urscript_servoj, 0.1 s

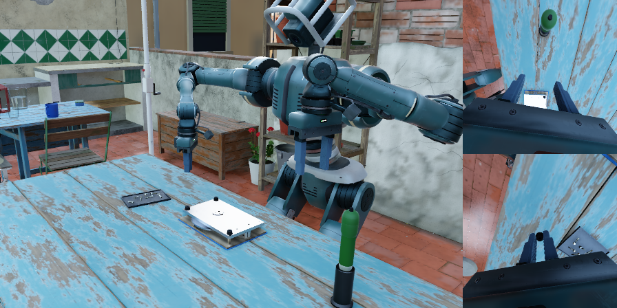R joints 100 75 -120 130 -102 73 -73, 322 -301 83, 0 -1 -100, 77 64 -1, 15. L joints 87 64 -66 105 -86 111 -59, 426 330 279, 0 0 -100, 98 -18 0, 58. Torso joints 362. Base. Camera 1112 856 567, -62 -72 -30, -76 65 1
servoj([1.7382, 1.3120, -2.0912, 2.2687, -1.7772, 1.2796, -1.2823]) # right
rq_move(221) # right
servoj([1.5158, 1.1156, -1.1467, 1.8283, -1.4961, 1.9380, -1.0317]) # left
rq_move(120) # left
set_torso([0.362])
set_base([0.000, 0.000, 0.0000])

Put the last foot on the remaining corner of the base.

servoj([1.6924, 1.1417, -2.0203, 2.2824, -1.7542, 1.2810, -1.0694]) # right
rq_move(233) # right
servoj([1.7462, 1.1294, -1.2888, 1.7324, -1.4148, 1.9898, -1.2719]) # left
set_torso([0.361])
set_base([0.000, 0.000, 0.0001])
